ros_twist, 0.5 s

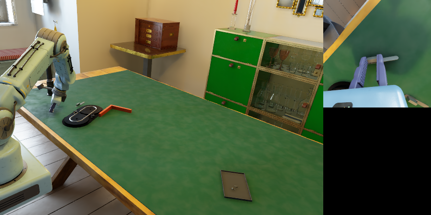R 444 437 26, -37 21 -90, 49 87 0, 22. Base. Camera -90 -794 640, 69 59 -42, 68 -73 8

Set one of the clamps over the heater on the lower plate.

twist: {linear: {x: 0.013, y: -0.005, z: -0.004}, angular: {x: 0.35, y: 0.62, z: 0.01}}
gripper: {position: 0.000}
cmd_vel: {linear: {x: 0.000, y: 0.000}, angular: {z: 0.000}}
